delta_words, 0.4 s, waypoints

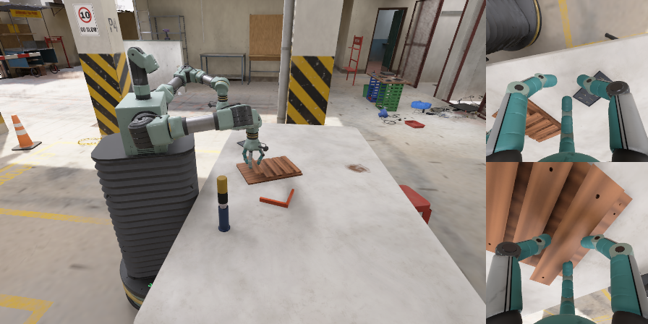R 47 644 1203, 0 100 0, -96 0 -30, 48, tips 0 -35 147, 26 16 146, -26 16 146. L -122 532 1515, 0 100 0, -20 0 98, 36, tips 0 26 147, 22 -13 146, -22 -13 147. Base. Camera 702, 0 47 88, 100 0 0

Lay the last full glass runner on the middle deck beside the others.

R down 8 away 2 tipaway 0 close 15t500508498i500495499m500495499 L right 0 tipaway 0 open 1t500499500i499500500m500500500 B500500500
